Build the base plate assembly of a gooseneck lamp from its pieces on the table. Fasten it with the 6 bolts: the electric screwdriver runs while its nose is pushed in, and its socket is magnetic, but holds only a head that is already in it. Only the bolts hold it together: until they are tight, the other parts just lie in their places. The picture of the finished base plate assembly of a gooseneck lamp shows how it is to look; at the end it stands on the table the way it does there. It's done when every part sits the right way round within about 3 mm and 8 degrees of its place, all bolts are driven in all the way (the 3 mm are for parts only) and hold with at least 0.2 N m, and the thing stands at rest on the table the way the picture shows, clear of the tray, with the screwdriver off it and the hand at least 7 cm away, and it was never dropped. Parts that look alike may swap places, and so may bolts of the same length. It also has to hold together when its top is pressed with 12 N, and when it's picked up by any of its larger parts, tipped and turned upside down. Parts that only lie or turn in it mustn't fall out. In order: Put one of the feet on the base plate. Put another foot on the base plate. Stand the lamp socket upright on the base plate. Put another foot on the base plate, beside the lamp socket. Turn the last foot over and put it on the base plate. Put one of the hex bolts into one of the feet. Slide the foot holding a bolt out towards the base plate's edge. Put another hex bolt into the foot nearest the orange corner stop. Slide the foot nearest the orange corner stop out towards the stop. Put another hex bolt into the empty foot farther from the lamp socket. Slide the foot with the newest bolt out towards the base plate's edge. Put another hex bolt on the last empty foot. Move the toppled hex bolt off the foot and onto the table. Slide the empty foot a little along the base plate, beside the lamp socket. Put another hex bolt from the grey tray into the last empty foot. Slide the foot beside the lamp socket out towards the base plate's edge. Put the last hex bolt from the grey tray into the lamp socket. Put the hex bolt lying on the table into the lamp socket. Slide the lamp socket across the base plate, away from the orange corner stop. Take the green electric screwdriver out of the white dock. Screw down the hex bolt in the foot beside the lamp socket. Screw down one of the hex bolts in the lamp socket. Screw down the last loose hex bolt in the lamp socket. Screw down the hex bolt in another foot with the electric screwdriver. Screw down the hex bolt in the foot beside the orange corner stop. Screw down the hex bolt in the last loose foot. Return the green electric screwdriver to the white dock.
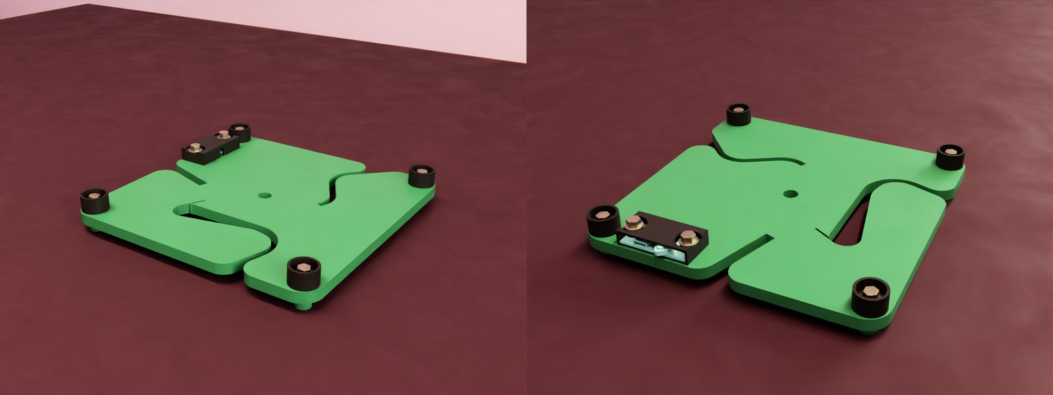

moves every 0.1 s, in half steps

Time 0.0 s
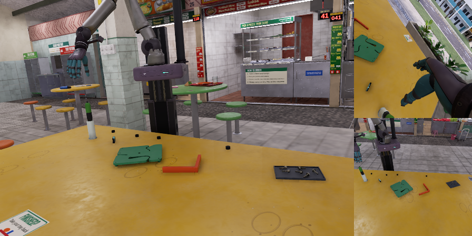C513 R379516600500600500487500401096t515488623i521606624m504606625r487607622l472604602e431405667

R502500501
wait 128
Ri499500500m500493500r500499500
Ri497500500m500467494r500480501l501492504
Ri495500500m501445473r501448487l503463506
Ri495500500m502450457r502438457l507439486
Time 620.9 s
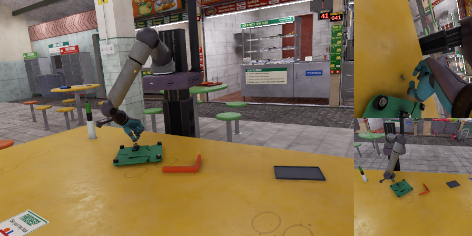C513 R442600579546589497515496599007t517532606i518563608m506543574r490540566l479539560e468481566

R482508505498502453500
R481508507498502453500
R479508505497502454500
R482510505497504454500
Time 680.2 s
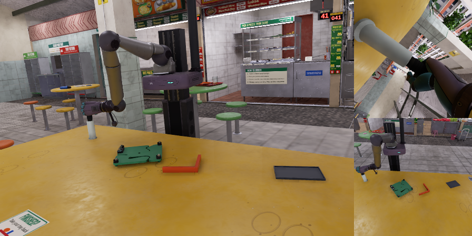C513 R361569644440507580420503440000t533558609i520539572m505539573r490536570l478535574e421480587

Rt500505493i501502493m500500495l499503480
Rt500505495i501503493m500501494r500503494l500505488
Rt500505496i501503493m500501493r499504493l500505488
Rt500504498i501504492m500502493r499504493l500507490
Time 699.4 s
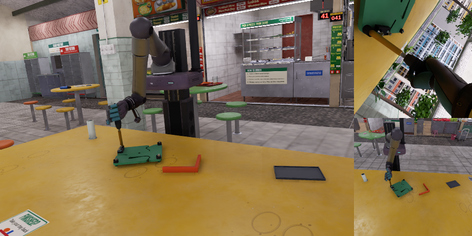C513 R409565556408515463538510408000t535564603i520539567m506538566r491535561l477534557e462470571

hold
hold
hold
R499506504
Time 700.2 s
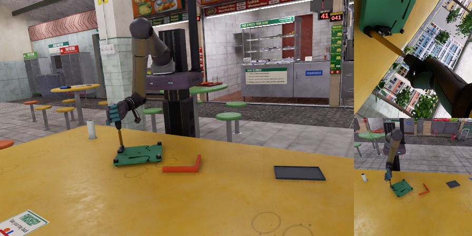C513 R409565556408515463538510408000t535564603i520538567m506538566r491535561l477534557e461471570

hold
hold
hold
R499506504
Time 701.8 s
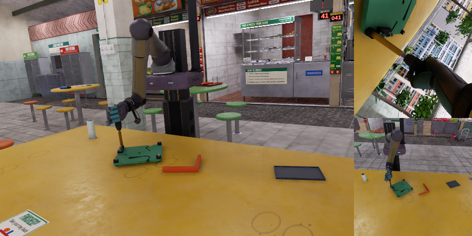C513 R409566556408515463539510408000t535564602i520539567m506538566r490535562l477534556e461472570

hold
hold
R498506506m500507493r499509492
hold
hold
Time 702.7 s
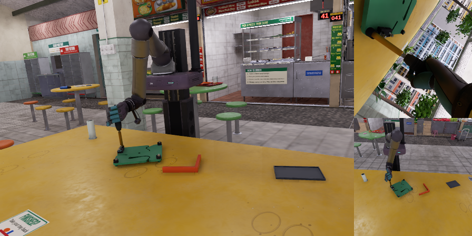C513 R409567556408515463538509408000t535564602i520539567m505538566r490535561l477534556e461472570

hold
hold
R499506504m501507493e587548475
Ri501506491r500509492
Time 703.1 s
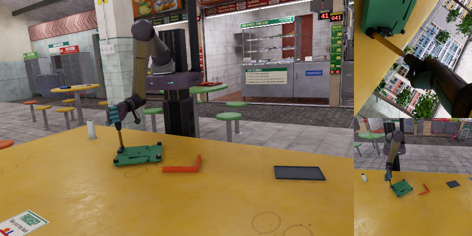C513 R408567556408516463538509408000t535564602i520539567m506538566r490535561l477534556e463473569

hold
hold
Rr499509492l500508495
hold
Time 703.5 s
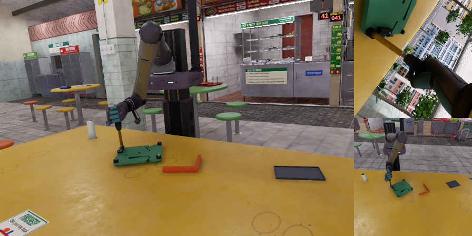C513 R409567556408516463538509408000t535564602i520539567m506538566r491535561l477534556e472476567

hold
Rm499507493
hold
hold
hold
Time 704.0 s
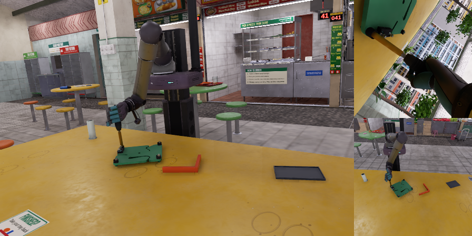C513 R409567556408515463538509408000t535564602i520539567m505538566r491535561l477534556e472476567

hold
hold
hold
Rr498509492
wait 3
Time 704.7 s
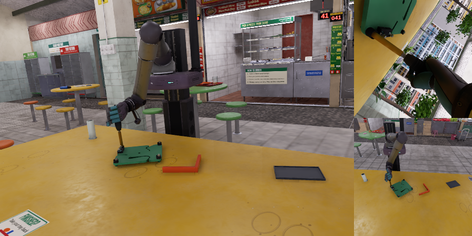C513 R409567556408515463538509408000t535564602i520539567m505538566r490535561l477534557e472476567

Ri500506490l501508494
Rm501507493r499509492
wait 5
Rm500507493r500509492
Ri501506491
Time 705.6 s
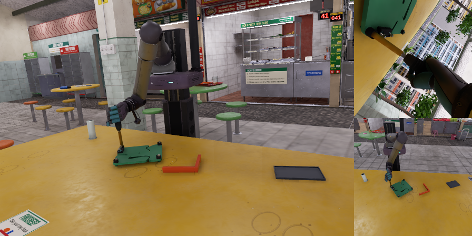C513 R409567556408515463538509408000t535564602i520539567m506538566r491535561l477534556e472476567

hold
Rm499507493
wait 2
Rr499509492
hold
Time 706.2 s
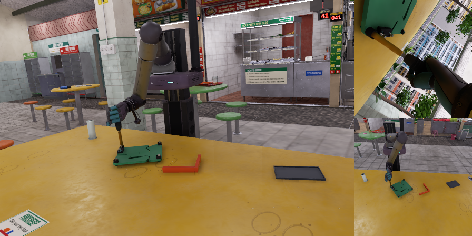C513 R409567556408515463538509408000t535564602i520539567m505538566r491535561l477534556e472476567

hold
hold
hold
hold
Rm500507493r498509492
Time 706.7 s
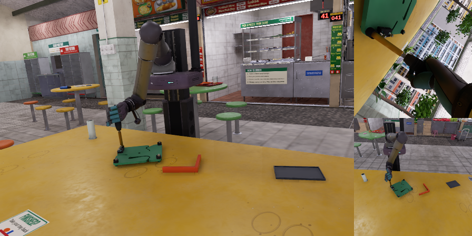C513 R409567556408515463538509408000t535564602i520539567m505538566r491535561l477534556e472476567

hold
hold
hold
hold
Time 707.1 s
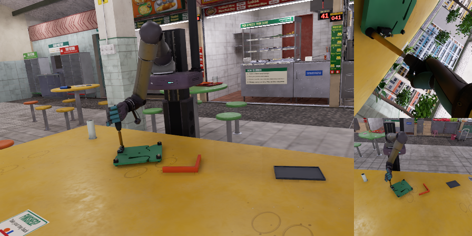C513 R409567556408515463538509408000t535564602i520539567m505538566r490535561l477534556e472476567

R498500506m501507493
R498492506
R497484508r499509492
R497476508
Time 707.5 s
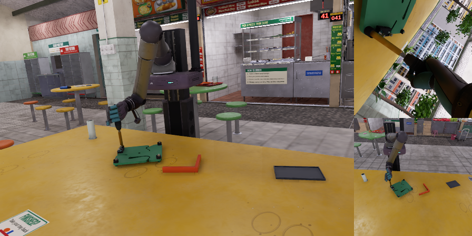C513 R409566556408515464538509408000t535564602i520539567m506538566r490535561l477534556e472475568

R499466504501498503500l500508494
R502454501501494503500r499509492
R507460493502484501500m499507493
R509472487502476501500
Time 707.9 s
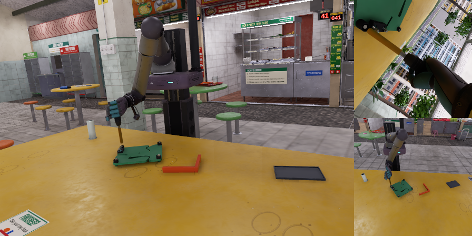C513 R409560556409514461541510409000t535564602i520539566m506538566r490535561l477534556e474471569

R510484478500466500500
R512490472500458500500
R511492469500454500500
R511492466501452498500
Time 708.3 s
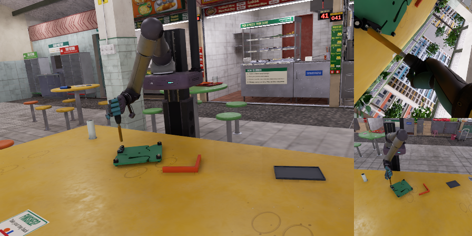C513 R411558550419513443558511420000t535564602i520539566m506538565r490535561l477534556e473472568

R511494469501456498500
R511494473501460498500
R509500480501468498500
R505504486498478499500m500508494l500508495
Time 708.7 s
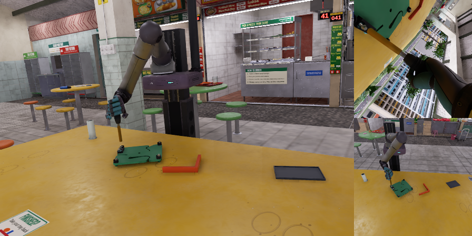C513 R414557545434514426575511435000t535564602i520539566m505538565r490535561l477534556e471476567

R503506492498486499500
Ri500506492
hold
hold
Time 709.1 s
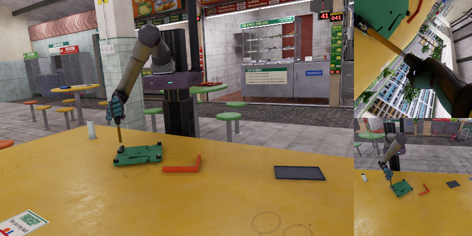C513 R414558543439513422579510439000t535564602i520539566m506538566r490535561l477535556e470478567

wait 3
Ri501507493m499508494
hold
Rl501508494
hold
hold
Rm500507493
hold
hold
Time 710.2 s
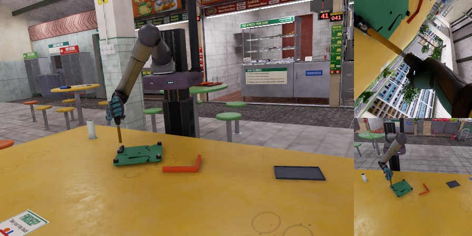C513 R414558543439513422579510439000t535564602i520539566m505538566r490535561l477535556e470479567

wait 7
Ri500506492
Rl500508495
hold
hold
hold
R499500504
R498504511
R497508519498500499500
R496510527497500498500l500508494
